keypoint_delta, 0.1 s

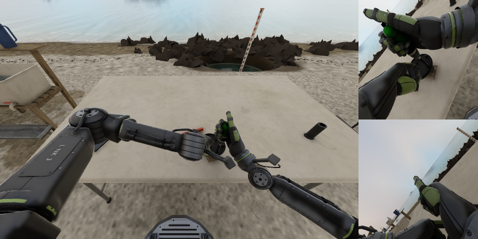R 117 355 315, -93 -18 32, 35 -17 92, 0, tips 65 95 80, 22 45 80, 5 35 70, -11 33 67, -29 47 75. L 98 483 270, 0 100 0, -50 0 -87, 0, tips 33 -78 94, 29 -110 121, 6 -41 64, -10 -38 59, -22 -38 54. Base. Head 0 45. Camera 580, 0 71 71, 100 0 0

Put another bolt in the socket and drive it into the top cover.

R500503500500498501500498501t499500501i500501500m500500499r500501499l500500499 L500500500t500501500i499501500m500500500r500500501l500500500 B500500500
